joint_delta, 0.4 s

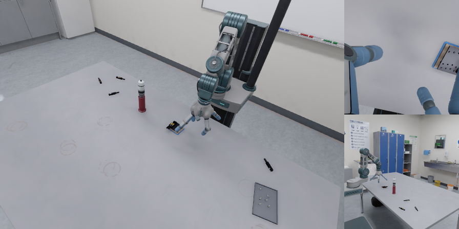R joints -18 8 -4 140 0 43 128, 456 92 84, 0 0 -100, -47 -88 0, 83, tips 0 -51 157, 124 0 138, 0 51 157, -124 0 138. Torso joints 514. Base. Camera 1121 371 785, -61 -42 -67, -61 79 7

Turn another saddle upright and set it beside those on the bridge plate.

R455407498494499506316501t500500500i500500500m500500500r500500500
